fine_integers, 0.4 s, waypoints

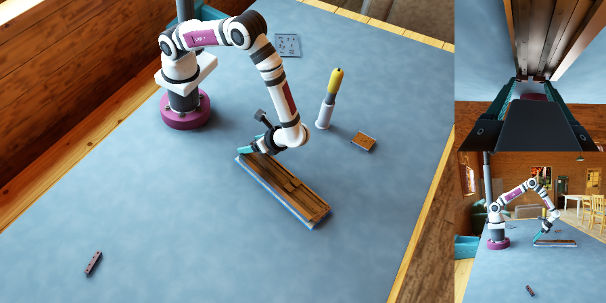R 273 -29 38, -61 18 -77, -28 -96 0, 61. Camera 606 -670 946, -33 51 -80, 84 55 0
27266,-2922,3840,-28389,4019,10278,6083

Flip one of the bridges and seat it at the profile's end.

27191,-2974,4094,-28387,4074,10252,5095
